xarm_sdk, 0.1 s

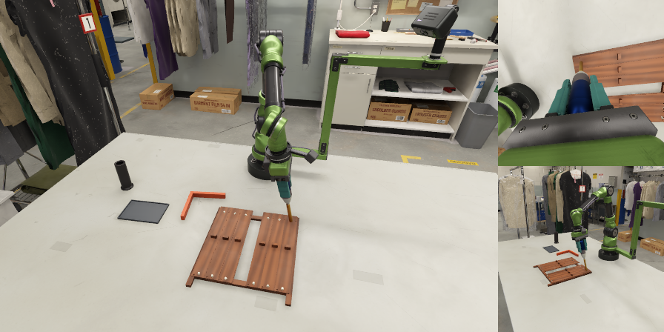R 323 112 164, -15 17 -98, 99 4 -14, 34. Camera 987 174 691, -80 -21 -56, -24 97 -2
arm.set_servo_cartesian([323.3, 112.0, 163.5, -171.7, -9.7, 90.7])
arm.set_gripper_position(304)

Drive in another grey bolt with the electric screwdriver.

arm.set_servo_cartesian([341.3, 93.8, 156.8, -165.2, -15.8, 89.2])
arm.set_gripper_position(218)
